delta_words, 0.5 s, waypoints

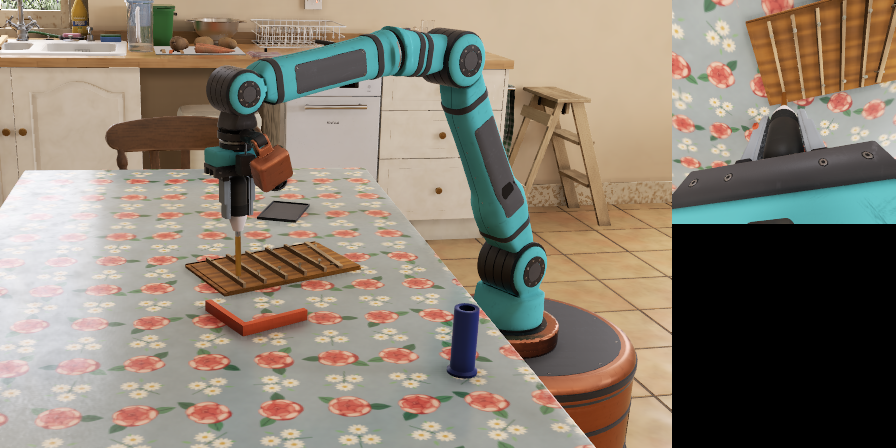R -169 480 1604, 1 100 0, 83 -1 56, 36. Base. Camera 1395, 1 30 95, 100 -3 0

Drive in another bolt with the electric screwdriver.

R down 2 tipaway 0 close 10 B500500500
